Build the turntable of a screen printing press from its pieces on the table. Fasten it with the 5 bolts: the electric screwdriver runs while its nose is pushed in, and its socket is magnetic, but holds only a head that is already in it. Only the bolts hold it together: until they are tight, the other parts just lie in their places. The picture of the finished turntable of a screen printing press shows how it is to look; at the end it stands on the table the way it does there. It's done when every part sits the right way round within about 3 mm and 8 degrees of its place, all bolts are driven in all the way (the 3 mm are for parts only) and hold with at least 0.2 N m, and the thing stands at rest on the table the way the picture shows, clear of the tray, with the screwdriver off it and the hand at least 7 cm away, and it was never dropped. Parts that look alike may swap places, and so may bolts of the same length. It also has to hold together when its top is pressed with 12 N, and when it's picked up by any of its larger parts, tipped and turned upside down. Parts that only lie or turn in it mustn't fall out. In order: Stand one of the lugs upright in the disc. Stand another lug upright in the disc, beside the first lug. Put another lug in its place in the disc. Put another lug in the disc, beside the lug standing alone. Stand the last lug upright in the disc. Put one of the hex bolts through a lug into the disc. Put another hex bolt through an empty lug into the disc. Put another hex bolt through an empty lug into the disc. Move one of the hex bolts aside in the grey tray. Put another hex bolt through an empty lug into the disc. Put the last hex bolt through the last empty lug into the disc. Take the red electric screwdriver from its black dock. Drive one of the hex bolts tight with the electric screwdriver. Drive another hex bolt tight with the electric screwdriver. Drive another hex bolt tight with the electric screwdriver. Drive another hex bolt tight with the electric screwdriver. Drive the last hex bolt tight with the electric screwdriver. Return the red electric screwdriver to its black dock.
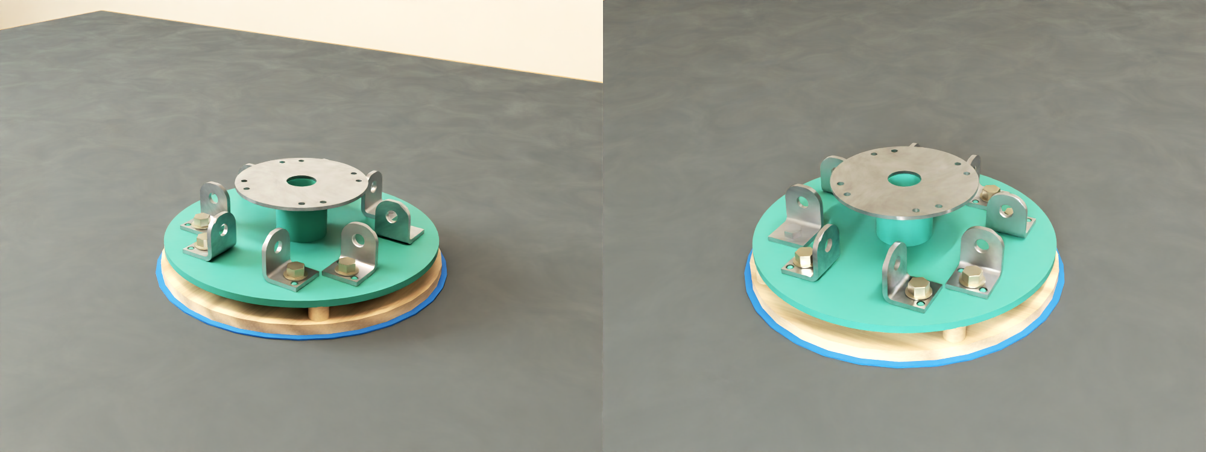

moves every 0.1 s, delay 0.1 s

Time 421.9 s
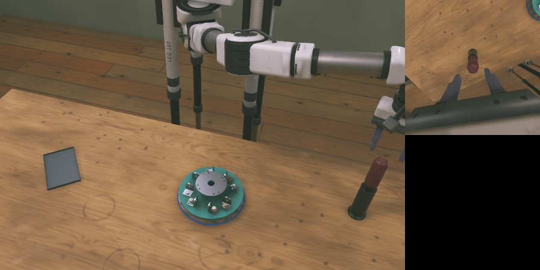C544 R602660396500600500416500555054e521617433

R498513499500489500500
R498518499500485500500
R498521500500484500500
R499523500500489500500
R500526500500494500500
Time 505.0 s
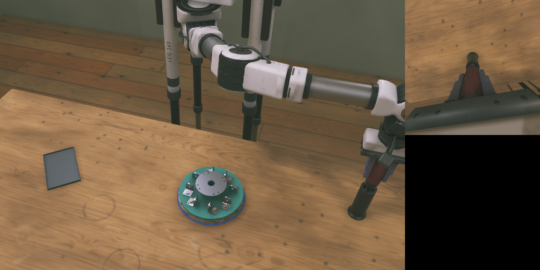C544 R601681395501600500405501532031e518626429

R500505501
R500503500500500500500
hold
hold
hold
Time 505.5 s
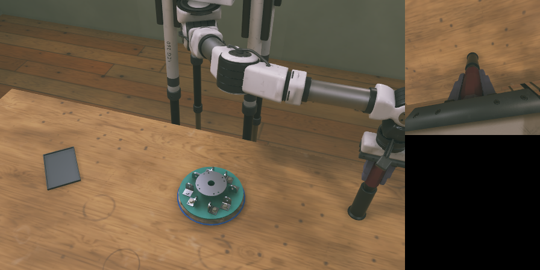C544 R601684395501600500406501533031e517627429

hold
R500501500499500500523
hold
R500500499
hold
hold
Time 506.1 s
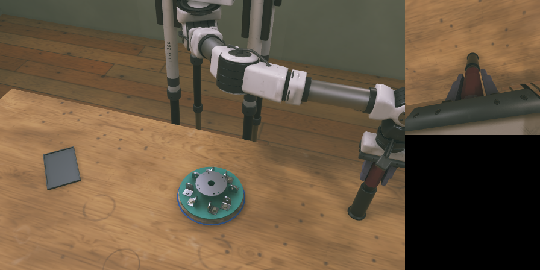C544 R601684395501600500406501533045e517627429

hold
R500499500
R500492500
R500484501
R501474501
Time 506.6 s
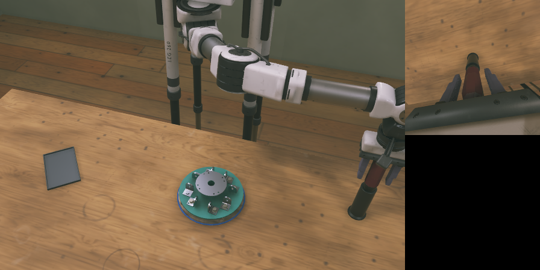C544 R601682395501600499406501533054e517626429

R500467500
R501464499
R501464500
R500465501
R500467501
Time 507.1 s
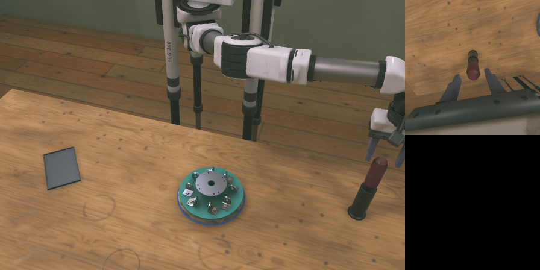C544 R601664395501600499406501533054e519619432

R500475501
R500482500
R500491500
R500497500
hold
